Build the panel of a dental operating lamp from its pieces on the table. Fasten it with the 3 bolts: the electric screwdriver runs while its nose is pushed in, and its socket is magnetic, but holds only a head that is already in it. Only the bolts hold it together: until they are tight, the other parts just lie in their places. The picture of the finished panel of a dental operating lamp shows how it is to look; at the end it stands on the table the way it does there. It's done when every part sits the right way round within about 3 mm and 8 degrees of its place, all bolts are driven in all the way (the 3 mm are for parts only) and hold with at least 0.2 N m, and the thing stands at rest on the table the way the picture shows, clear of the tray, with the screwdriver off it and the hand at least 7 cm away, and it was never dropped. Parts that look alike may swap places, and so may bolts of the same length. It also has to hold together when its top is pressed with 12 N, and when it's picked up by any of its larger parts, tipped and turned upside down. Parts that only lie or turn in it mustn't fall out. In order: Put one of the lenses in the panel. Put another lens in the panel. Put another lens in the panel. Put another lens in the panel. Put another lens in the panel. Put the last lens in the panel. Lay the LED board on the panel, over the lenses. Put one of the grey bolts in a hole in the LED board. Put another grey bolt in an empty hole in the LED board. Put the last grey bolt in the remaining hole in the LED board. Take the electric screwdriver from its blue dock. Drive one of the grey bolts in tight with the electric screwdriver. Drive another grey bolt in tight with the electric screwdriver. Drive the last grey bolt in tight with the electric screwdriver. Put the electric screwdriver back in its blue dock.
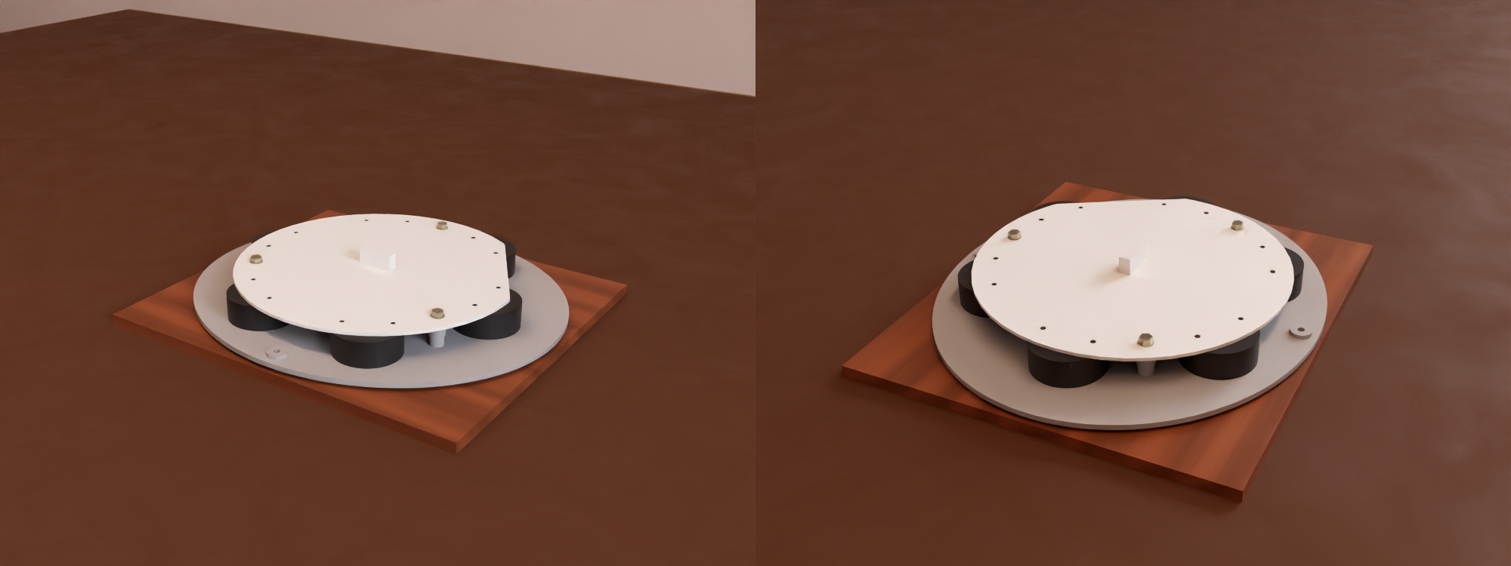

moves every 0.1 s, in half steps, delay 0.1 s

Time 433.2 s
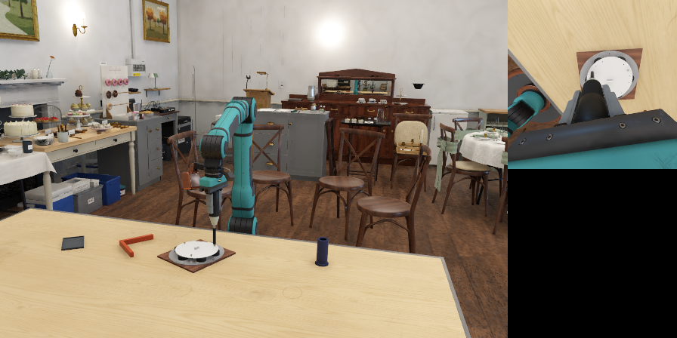C513 R467630625501600500450501414038

R493488508
hold
hold
hold
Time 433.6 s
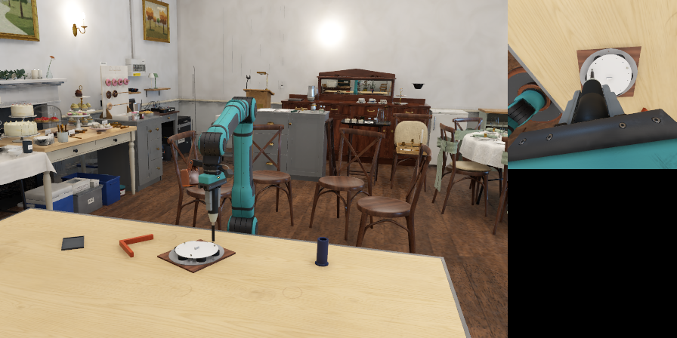C513 R466629625501600500450501414038

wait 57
R504498500
R509504496
R512508495
R509510496
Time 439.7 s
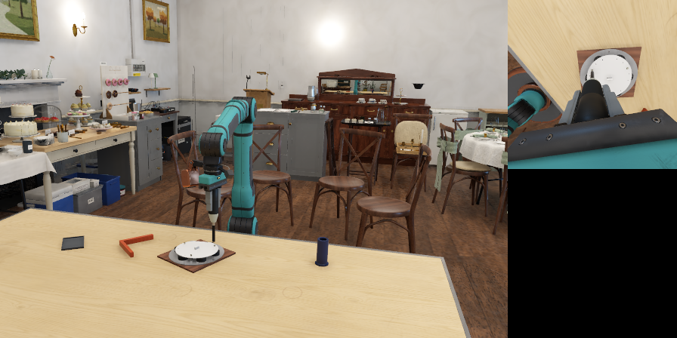C513 R467630625500600501450501414038

R504508500
R502506501
R501504503
R501502503
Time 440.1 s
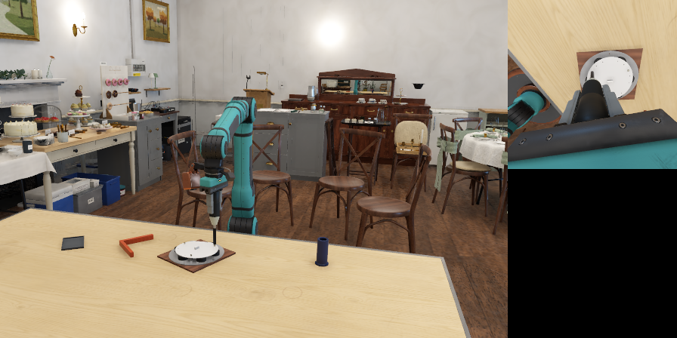C513 R468632624501600500450501414038

R501500503
R503500504
hold
R500498504
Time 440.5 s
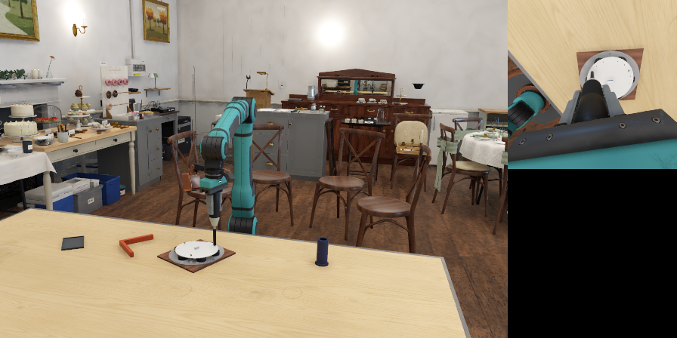C513 R468633625500600500450500414038

hold
R497498501
hold
R501498498
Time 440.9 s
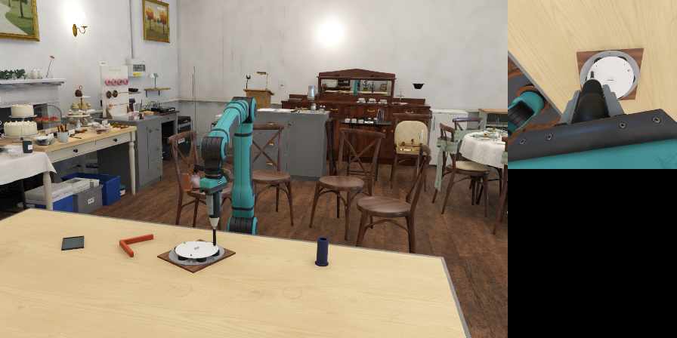C513 R468633625501600501450501414038

R502496501499500502500
R504496502
hold
R501496503
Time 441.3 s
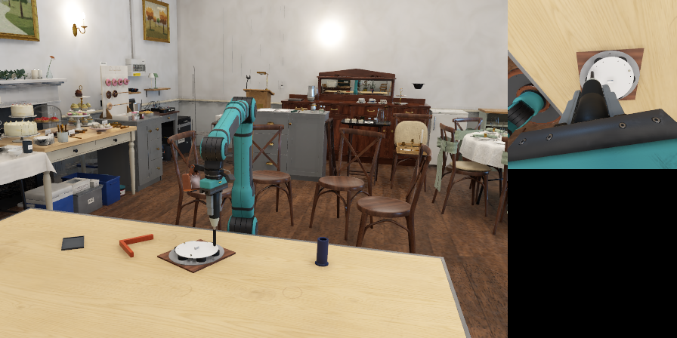C513 R468633624500600501450501414038

R501498503
hold
hold
hold
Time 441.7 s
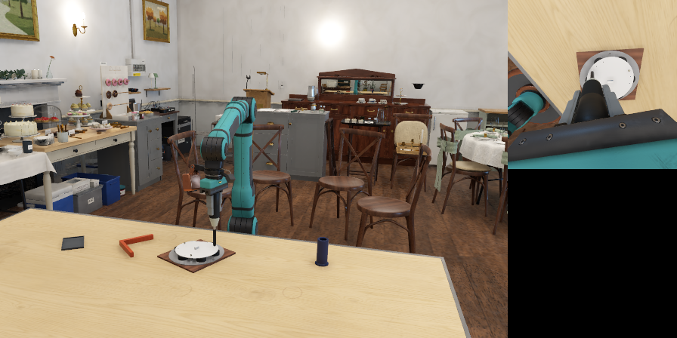C513 R468633625500600500450500414038

hold
hold
hold
hold
hold
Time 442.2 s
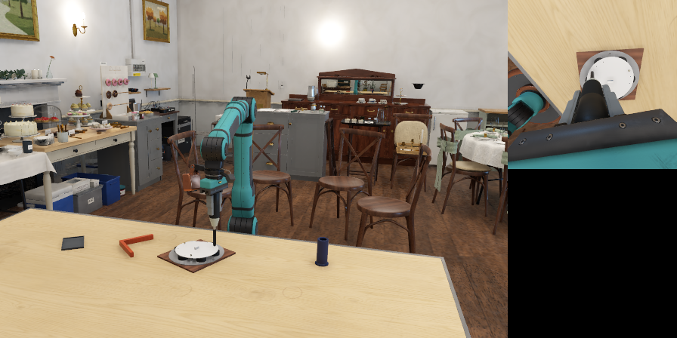C513 R468633625500600500450500414038

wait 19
R502500501
R502504501
R502506501
R502508501
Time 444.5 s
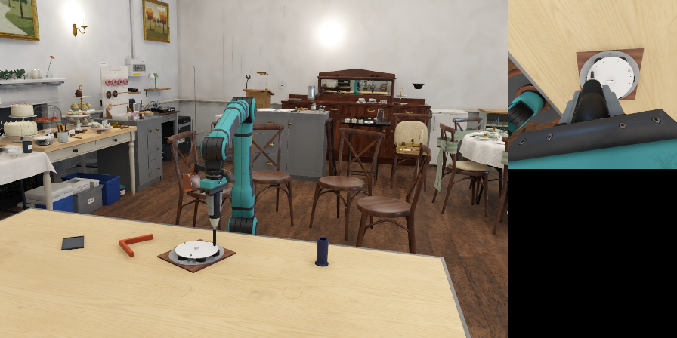C513 R468633625500600501450500414038

R501508503
R501508503
R501508503
hold
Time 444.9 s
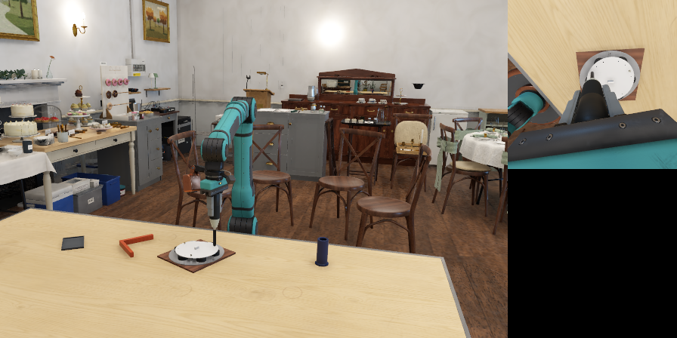C513 R468634625500600500450500414038

R502508501
hold
hold
R500510500
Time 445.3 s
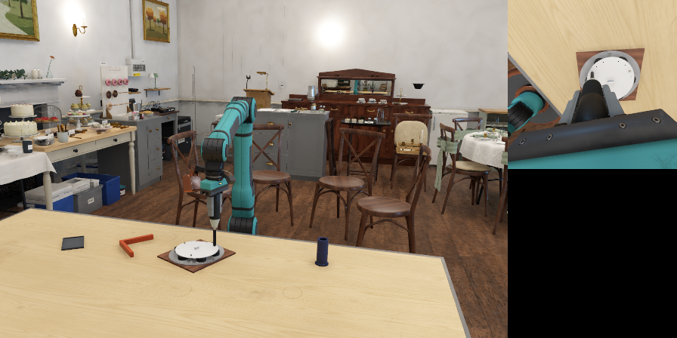C513 R468634625500600500450500414038

hold
hold
R501512503
hold
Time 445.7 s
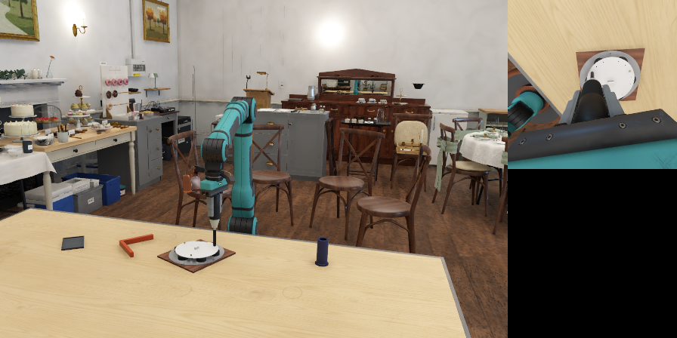C513 R468634625500600501450501414038

hold
hold
R500512500
hold
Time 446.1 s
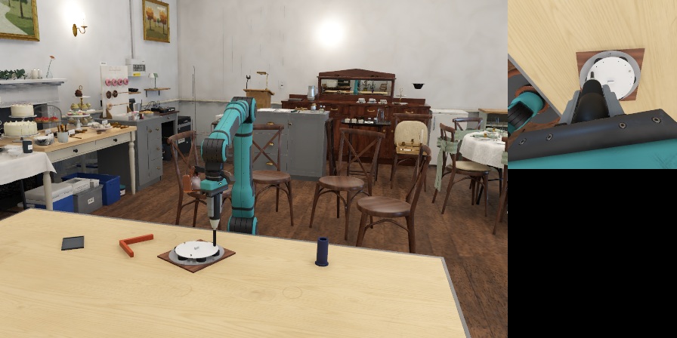C513 R468635625500600500450500414038

hold
hold
hold
hold
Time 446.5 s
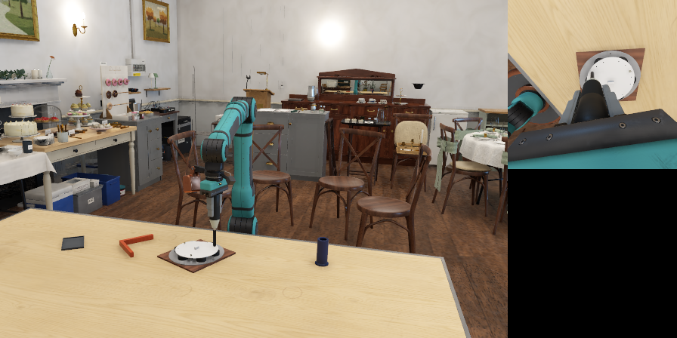C513 R468635625500600501450501414038

hold
hold
hold
hold
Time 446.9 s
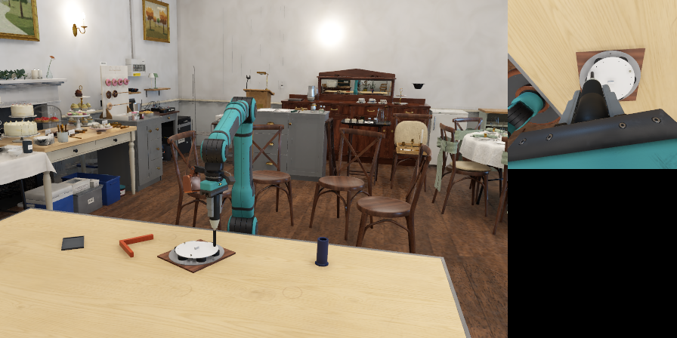C513 R468635625500600501450501414038

hold
R501510503
hold
hold
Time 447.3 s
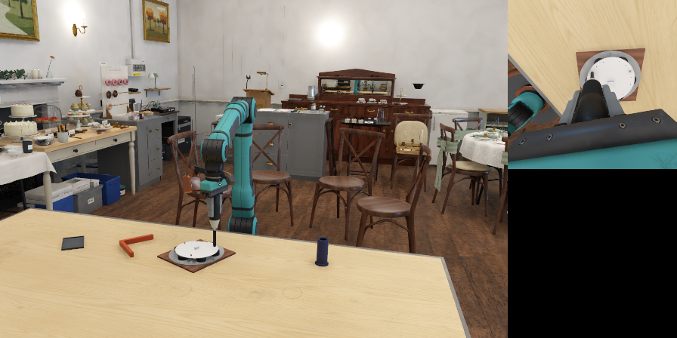C513 R468635625500600500450500414038

hold
hold
hold
hold
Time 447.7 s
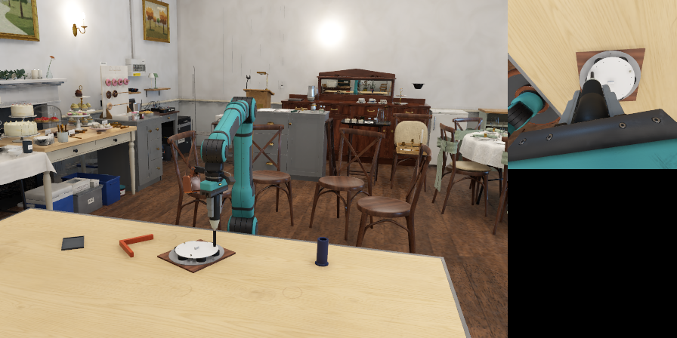C513 R468635625500600500451500413038

hold
hold
hold
hold
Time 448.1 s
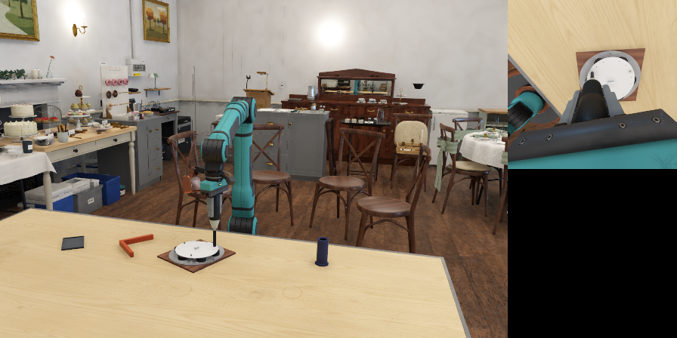C513 R468635625500600500450500414038

hold
hold
hold
hold
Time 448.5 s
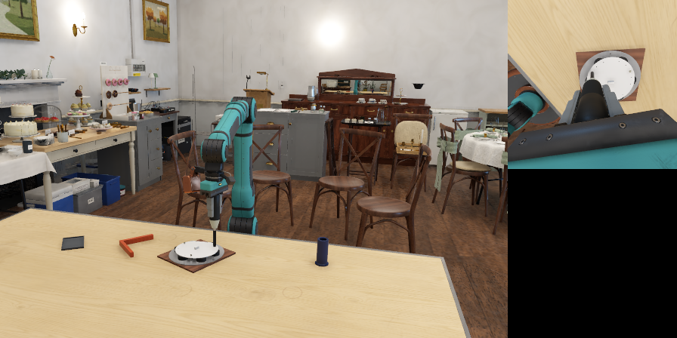C513 R468635625500600500450500414038

hold
hold
hold
hold
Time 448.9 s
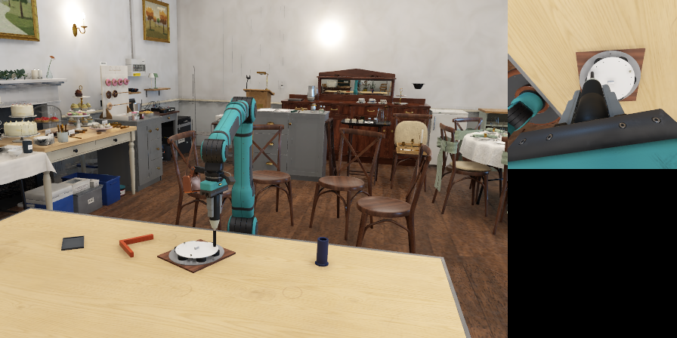C513 R468635625500600500450500414038

hold
hold
hold
hold
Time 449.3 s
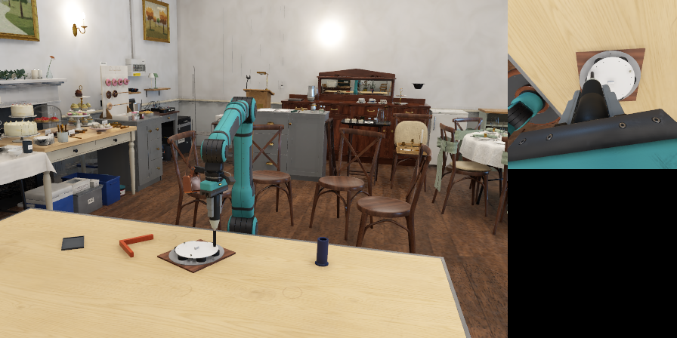C513 R468635625500600500450500414038

hold
R502504501
R502496501
R499492502
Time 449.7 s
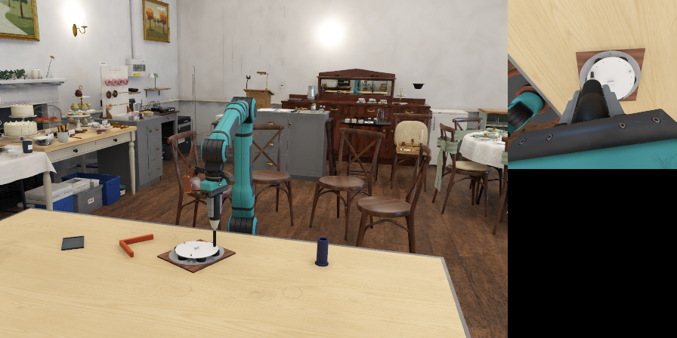C513 R468635625500600501450500414038

R499492502
R498494504
R495496504497500496500
R489496508493500492500
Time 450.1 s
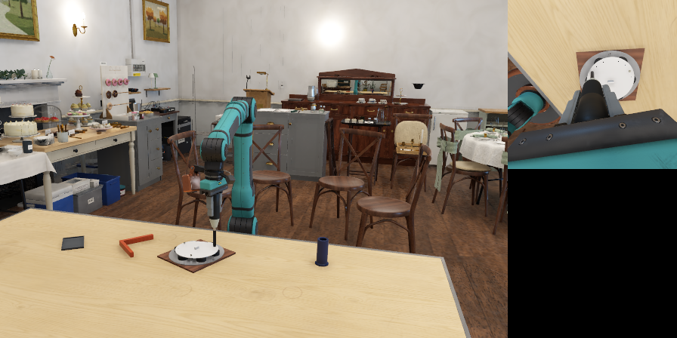C513 R468634625501600500450501414038

R483496511491500486500
R478498515489500483500
R474498518486500479500
R472500519485500478500
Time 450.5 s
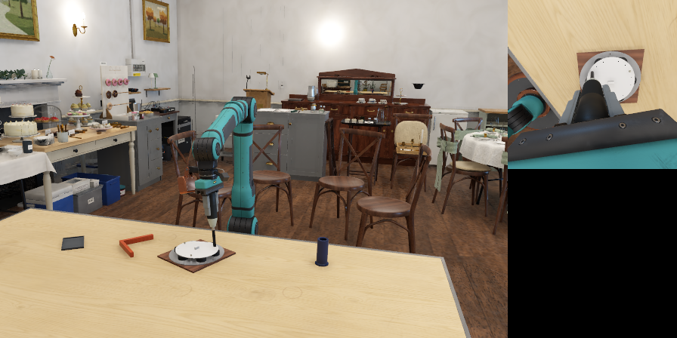C513 R465634626510599495450501413038

R469500520485502478500
R469502520485502478500
R471502521485500478500
R474502518486500479500
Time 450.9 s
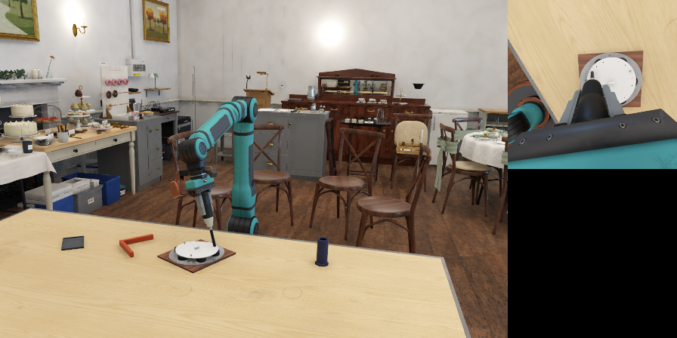C513 R460635629526595485449500414038

R478504515488500480500
R484502512490500485500
R491500509492500489500
hold
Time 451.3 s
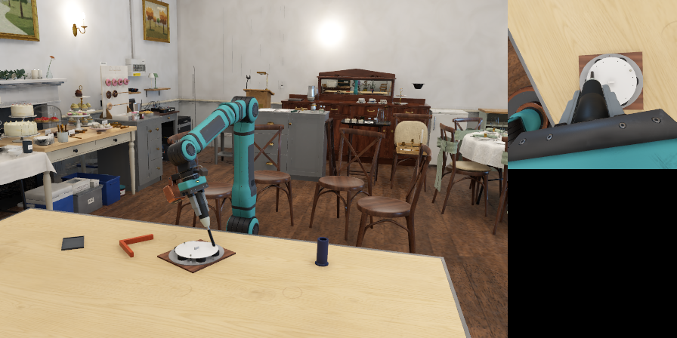C513 R456636631535591480450500414038

R499494502
hold
hold
hold
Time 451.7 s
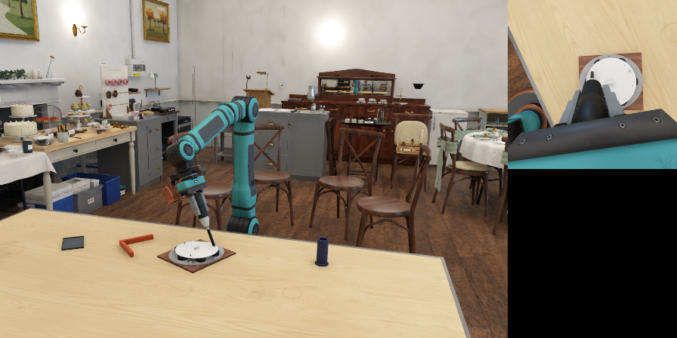C513 R456636631536591479449500414038

R501494503499500497500
hold
R501496503
hold
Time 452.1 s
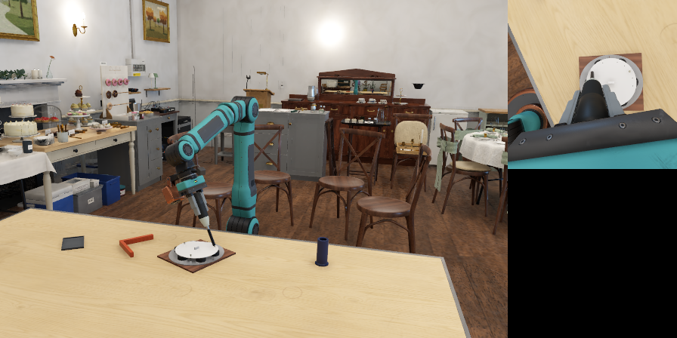C513 R456636631537591479449500414038

hold
hold
hold
hold
